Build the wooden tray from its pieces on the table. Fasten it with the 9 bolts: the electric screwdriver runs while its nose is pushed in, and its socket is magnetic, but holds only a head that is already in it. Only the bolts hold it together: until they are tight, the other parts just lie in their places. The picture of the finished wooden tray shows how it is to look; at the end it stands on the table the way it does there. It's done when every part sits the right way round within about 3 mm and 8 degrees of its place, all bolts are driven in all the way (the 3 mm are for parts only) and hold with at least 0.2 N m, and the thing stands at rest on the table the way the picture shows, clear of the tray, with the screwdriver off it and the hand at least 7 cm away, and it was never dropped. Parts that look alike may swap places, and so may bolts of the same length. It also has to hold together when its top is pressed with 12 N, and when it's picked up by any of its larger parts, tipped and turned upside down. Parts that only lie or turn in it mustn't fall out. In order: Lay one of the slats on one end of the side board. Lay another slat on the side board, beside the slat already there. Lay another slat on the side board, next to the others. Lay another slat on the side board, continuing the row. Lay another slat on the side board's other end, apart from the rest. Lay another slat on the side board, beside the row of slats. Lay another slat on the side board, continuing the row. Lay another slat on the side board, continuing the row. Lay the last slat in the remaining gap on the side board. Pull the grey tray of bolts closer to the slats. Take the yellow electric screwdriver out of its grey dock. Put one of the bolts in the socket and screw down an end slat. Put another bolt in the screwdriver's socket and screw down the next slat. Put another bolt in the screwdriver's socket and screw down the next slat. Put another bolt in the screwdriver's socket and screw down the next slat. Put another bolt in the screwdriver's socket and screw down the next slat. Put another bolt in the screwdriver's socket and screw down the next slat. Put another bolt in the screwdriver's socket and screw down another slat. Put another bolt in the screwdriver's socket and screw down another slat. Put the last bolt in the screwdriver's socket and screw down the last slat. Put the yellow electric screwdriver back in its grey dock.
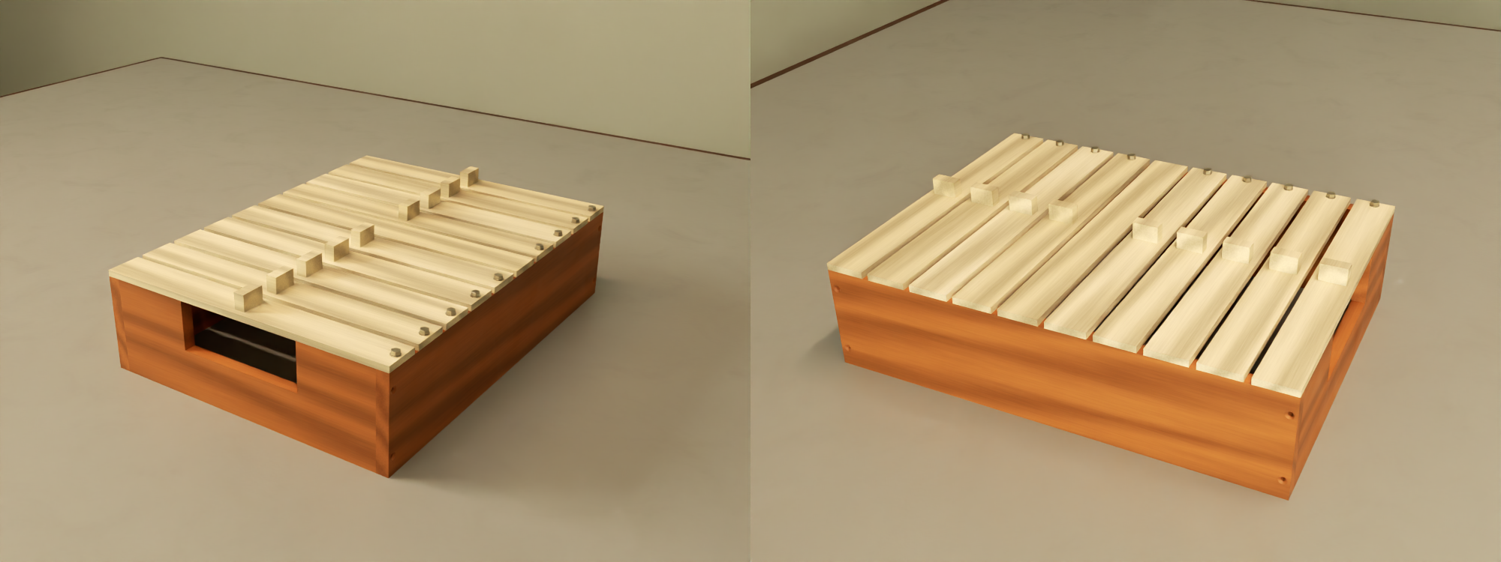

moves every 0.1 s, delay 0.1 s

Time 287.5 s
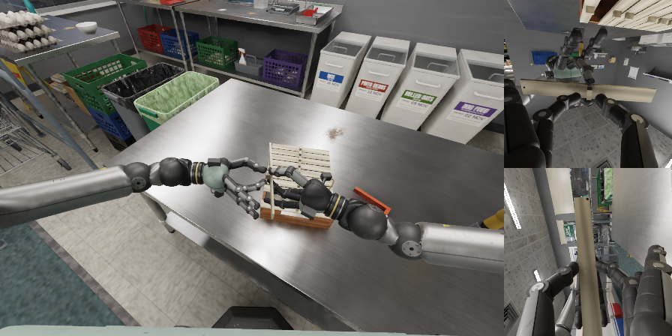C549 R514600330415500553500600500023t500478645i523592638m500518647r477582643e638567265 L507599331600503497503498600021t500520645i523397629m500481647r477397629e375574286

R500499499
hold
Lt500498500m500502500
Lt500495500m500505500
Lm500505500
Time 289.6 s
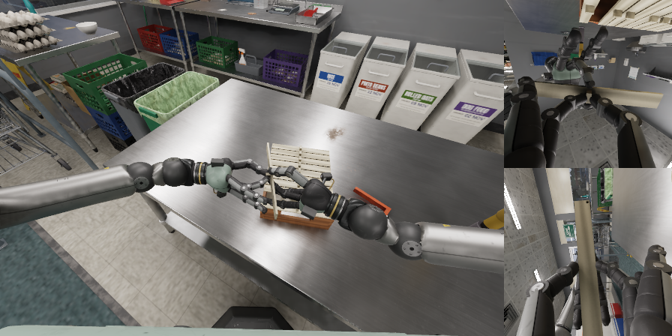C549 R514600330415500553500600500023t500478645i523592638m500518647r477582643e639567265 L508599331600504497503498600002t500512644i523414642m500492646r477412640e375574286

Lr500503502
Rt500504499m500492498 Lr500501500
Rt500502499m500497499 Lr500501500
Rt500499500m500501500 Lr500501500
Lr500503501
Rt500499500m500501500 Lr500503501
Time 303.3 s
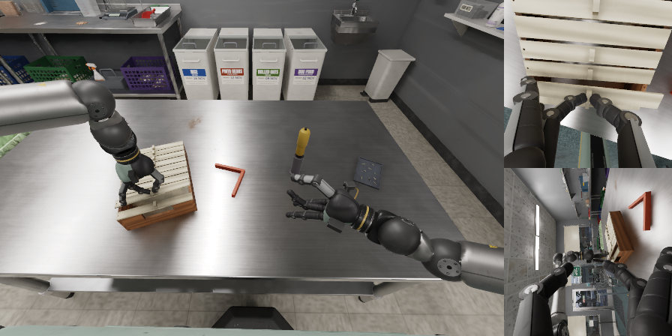C549 R527600323415500553500600500044t500468645i523603629m500530647r477601631e644561249 L420628339497600499594503533002t500511644i523416643m500492646r477422645e376532289

L501514498499500504500
L500509499
L499505499500500501500
L498501498
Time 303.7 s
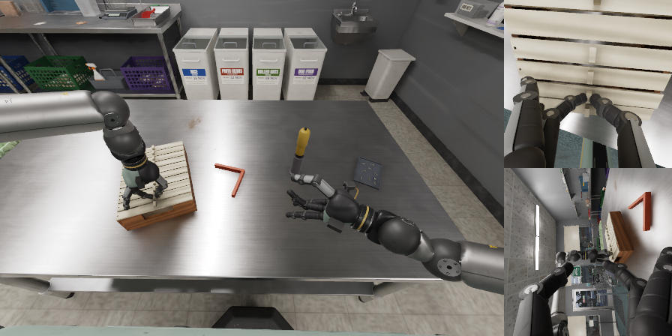C549 R527600323415500553500600500044t500468645i523603629m500530647r477601631e644561248 L420633339493600498594507533002t500511644i523416643m500492646r477422645e378534292

L499500498
L499500498
L500500498
L501500499
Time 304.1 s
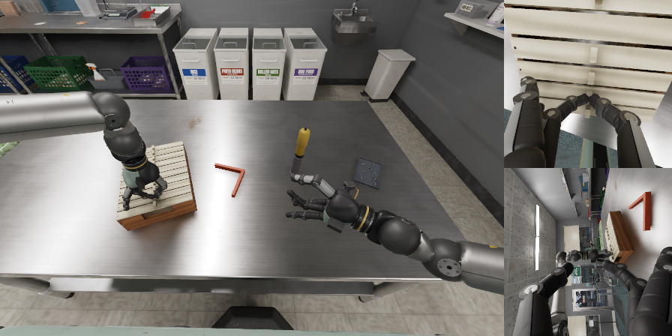C549 R527600323415500553500600500044t500468645i523603629m500530647r477601631e644561248 L419633339493600498594507533000t500510644i523416643m500495645r477422645e378534292

L502501500
hold
L500501500m500516492
hold
L499501500
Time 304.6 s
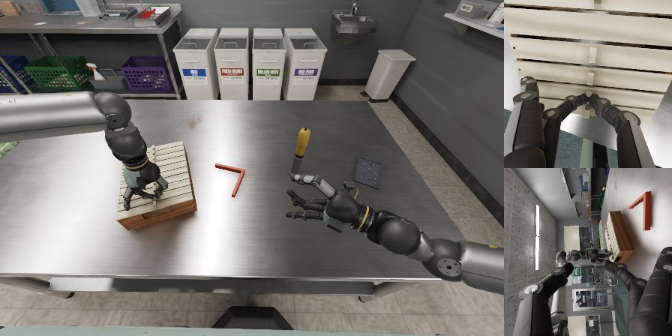C549 R527600323415500553500600500044t500468645i523603629m500530647r477601631e644561249 L420633339493600498594508533000t500509644i523416643m500494645r477422645e378534292

L499501499
L500501498t500493497i500497498m500512494
Lt500498499i500499499m500504499
Lt500501500i500499500m500499500
hold
Lt500501500
Lt500502500m500500499
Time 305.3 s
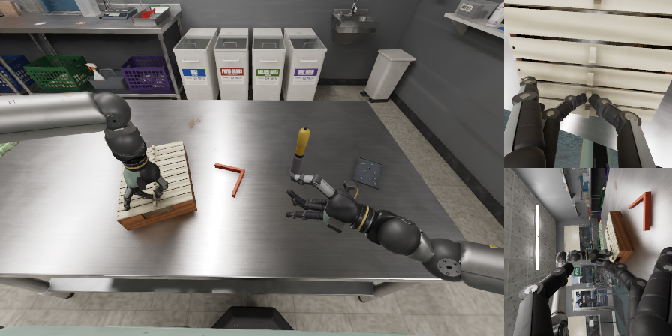C549 R527600323415500553500600500044t500468645i523603629m500530647r477601631e644561248 L420634339493600498594507533000t500510644i523416643m500492646r477422645e378534292

Lt500505501i500496498m500496500r500495498
Lt500508501i500491494m500492500r500488493
Lt500510502i500491494m500492501r500486492
Lt500511502i500488491m500495501r500487492
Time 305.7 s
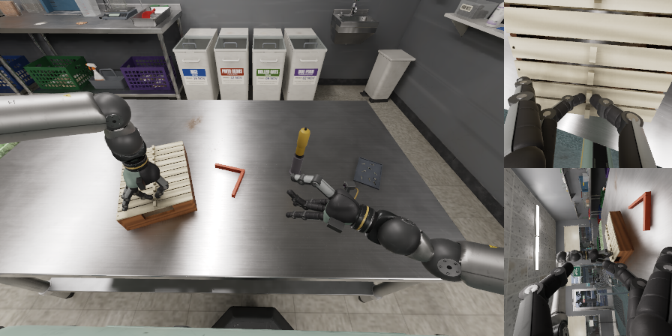C549 R527600323415500553500600500044t500468645i523603629m500530647r477601631e644561249 L420634339493600498594507533010t500513643i523410639m500486646r477412640e378534292

Lt500511502i500491493r500487491
Lt500510502i500495496r500491493
L500499500t500510502i500495496m500499500
L501495499i500496496r500496497
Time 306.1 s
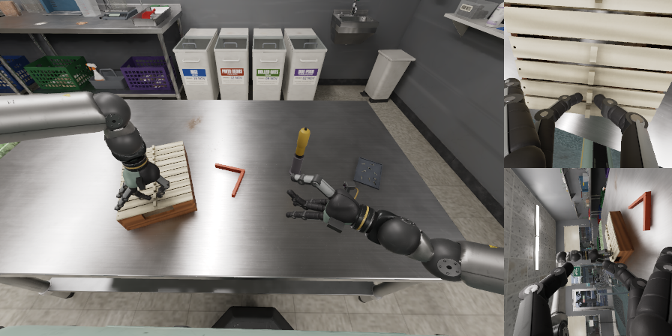C549 R527600323415500553500600500044t500468645i523603629m500530647r477601631e644561249 L420633339493600498594507533019t500520644i523401633m500484646r477400632e378534292

L501490499t500508502m500498500
L500482499t500500501i500497497e501489498
L499478499t500496499m500498500r500498498e502484497
L499481499t500495499i500496496
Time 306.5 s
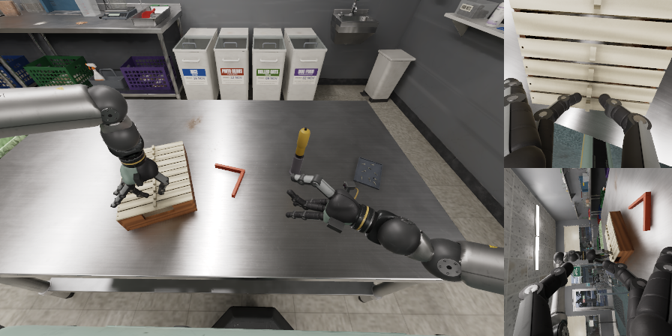C549 R527600323415500553500600500044t500468645i523603629m500530647r477601631e644561248 L420627339493600498594507533025t500525646i523401632m500482646r477399631e378530290

L500487499t500496499i500496496
hold
L500498500i500496496r500497497
hold
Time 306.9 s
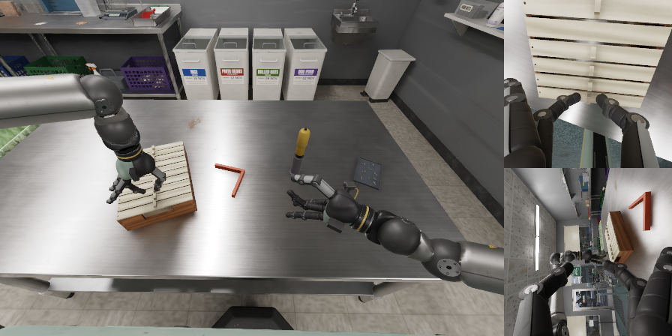C549 R527600323415500553500600500044t500468645i523603629m500530647r477601631e644561248 L420624339493600498594507533023t500521645i523401632m500481646r477399631e378528290

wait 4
Li500496496
hold
L500499499
hold
Li500496496
hold
hold
Li500496496
hold
hold
Li500496496
hold
hold
hold
Li500494494
hold
Li500496496
Li500496496
hold
Li500496496
hold
hold
hold
Li500496496
hold
hold
hold
Li500494494
hold
Li500496496
Li500496496
hold
Li500496496
hold
hold
hold
Li500496496
hold
hold
R502500501498501500500
R506501503495501500500 Li500496496
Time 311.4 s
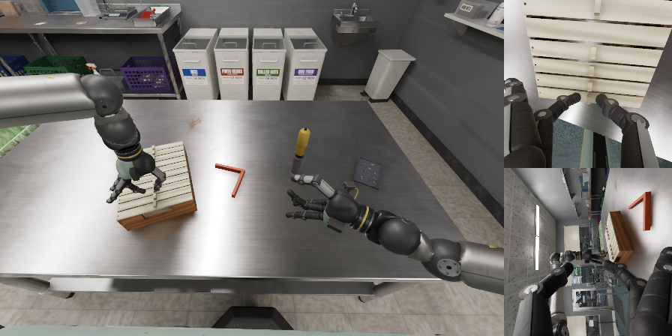C549 R528600323415501553500600499044t500468645i523603629m500530647r477601631e644561248 L420624339493600498594507533022t500521645i523402633m500481646r477399631e378528290

R514504509488503501500
R522507515481506502500
R528509518476508503500
R532510520473509503500 Li500496496
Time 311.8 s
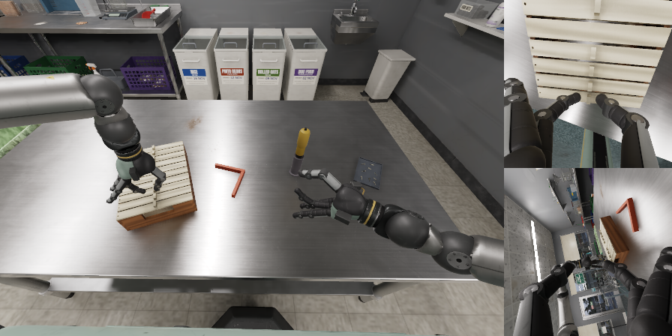C549 R536603329419513558496596473044t500468645i523603629m500530647r477601631e645558243 L420624339493600498594507533022t500521645i523402633m500481646r477399631e378528290

R534511522472511504500
R533511523472513504500
R532511522473514504500
R532511522474516504500
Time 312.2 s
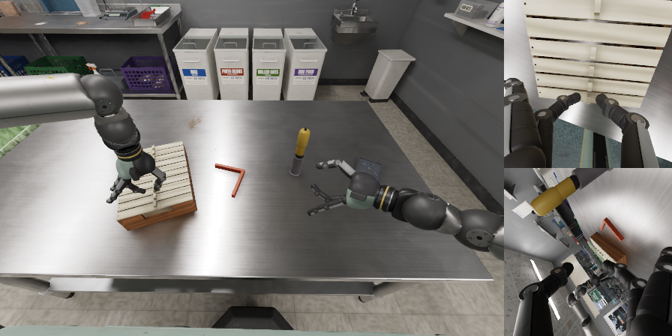C549 R551609339429533562482577439044t500468645i523603629m500530647r477600631e646554239 L420624339493600498594507533022t500521645i523403634m500481646r477399631e378528290

R533512522474518505500 Li500496496
R535512523474519505500
R536511524476520505500
R535511525477521505500
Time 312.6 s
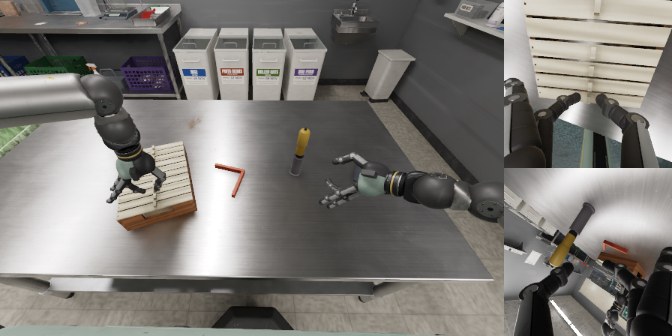C549 R567615350443552564458548423044t500468645i523603629m500530647r477600631e646554242 L420624339493600498594507533022t500521645i523403634m500481646r477399631e378528290

R533511524478522505500 Li500496497
R533511522479523504500
R533511523480525504500
R533512524482526504500e494496530 Li500496496
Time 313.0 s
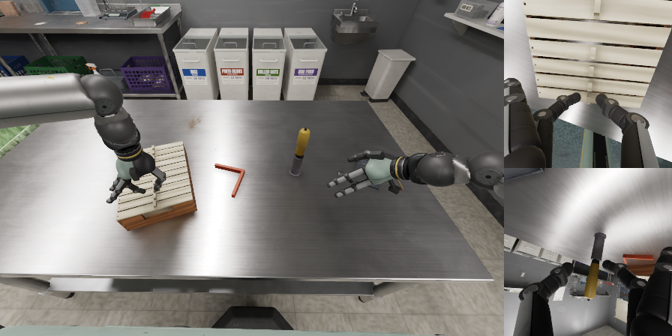C549 R582620360460568561430520432044t500468645i523603629m500530647r477600631e644554250 L420624339493600498594507533022t500521645i523401632m500481646r477399631e378528290

R533512524483527504500
R533511523484528503500 Li500496497
R533511522486529502500 Li500498498
R533510523487529502500 Li500496497
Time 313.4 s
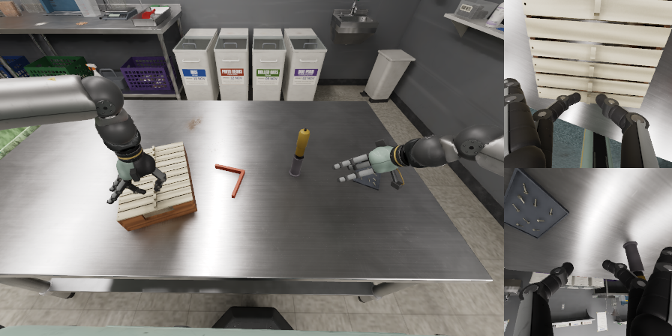C549 R597627370480581556407502464044t500468645i523603629m500530647r477600631e641553263 L420625339493600498594508533022t500521645i523399631m500481646r477399631e378529290

R534511523489529502500 Li500498498
R534511523490529501500e482498536 Li500499499
R534512523492530500500 Le501501501
R533512524493530500500e476501539 Li500498498
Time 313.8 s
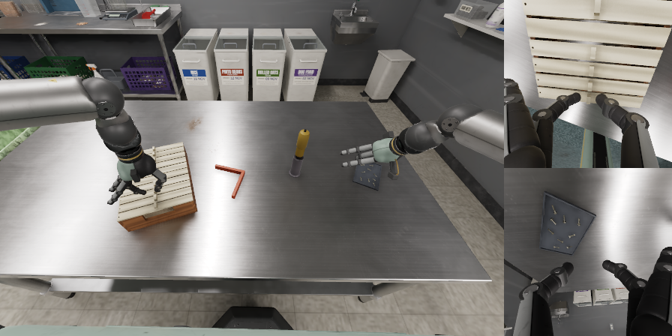C549 R612633381501588547400497507044t500468645i523603629m500530647r477600631e634555278 L420625339493600498594507533022t500521645i523399631m500481646r477399631e378529290

R530512521494528499500
R526507521496525498500
R518508513498518498500
R511504508499511499500
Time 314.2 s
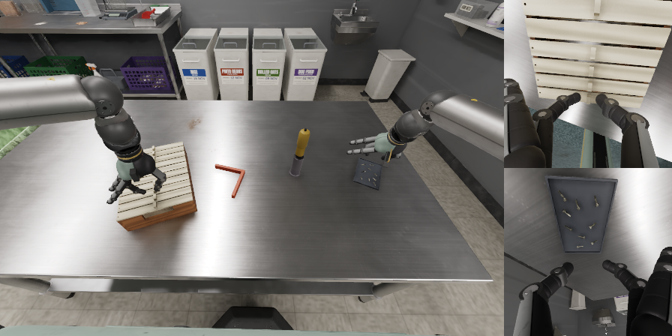C549 R624637389517591537409499542044t500468645i523603629m500530647r477600631e624555290 L420625338493600498594507533022t500521645i523399631m500481646r477399631e378528289

R505502502500506499500
hold
hold
hold
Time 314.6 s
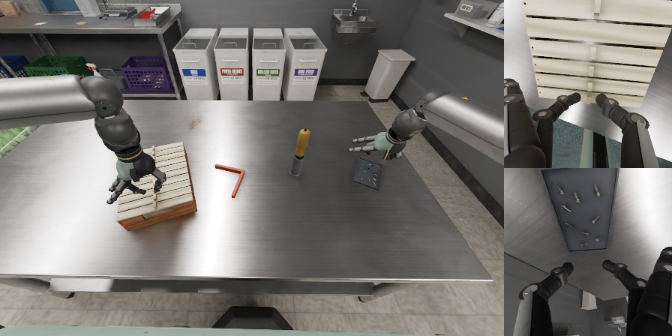C549 R625638390519591536412500547044t500468645i523603629m500530647r477600631e622555292 L420625338493600498594507533022t500521645i523399631m500481646r477399631e378528289

hold
hold
R500499499
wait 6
R501501501
R502504505
R505509510
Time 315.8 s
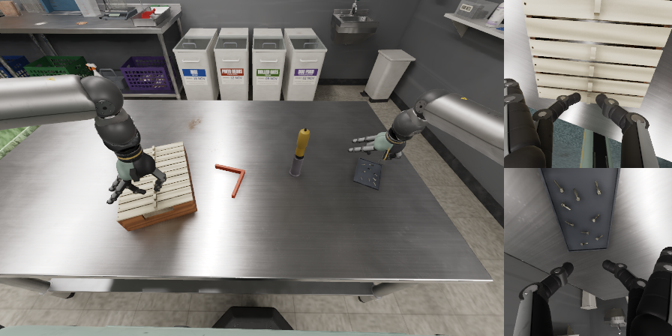C549 R626639391519591536411500547044t500468645i523603629m500530647r477600631e621556294 L420625338493600498594507533022t500521645i523399631m500481646r477399631e378528290

R509515516
R511518519
R511519518
R508517514
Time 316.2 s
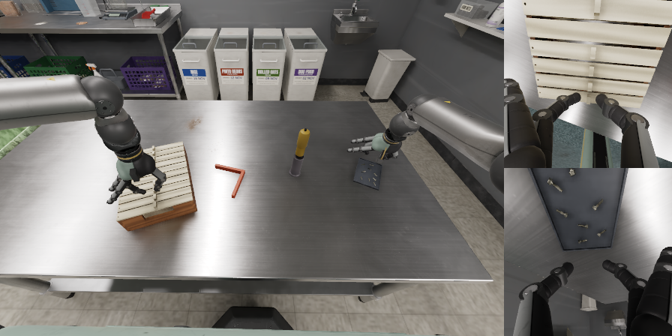C549 R630646399519591536412500547044t500468645i523603629m500530647r477600631e611560301 L420625338493600498594508533022t500521645i523399631m500481646r477399631e378528289

R504515507
R501512502
R500510498
R498507496
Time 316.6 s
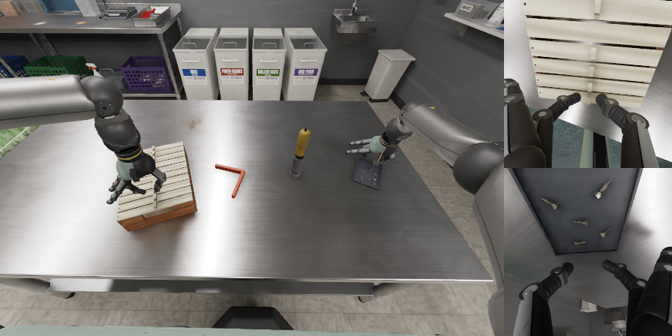C549 R632653401519591536411500547044t500468645i523603629m500530647r477600631e605564305 L420625338493600498594507533022t500521645i523399631m500481646r477399631e378528289

R496503494500500500500
R495500491499500501500
R494500487497500502500t500499500m500501500
R492500484495500503500
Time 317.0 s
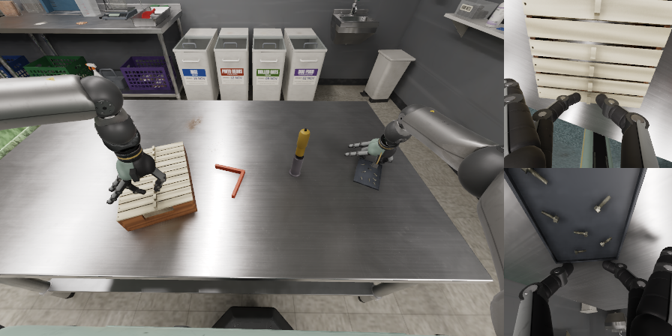C549 R630653399518592535412500547044t500468645i523603629m500530647r477600631e608564303 L420625338493600498594507533022t500521645i523399631m500481646r477399631e378528289

R489502478492500504500
R487504474490500504500m500502500
R487504474490500505500
R487504473491499505500
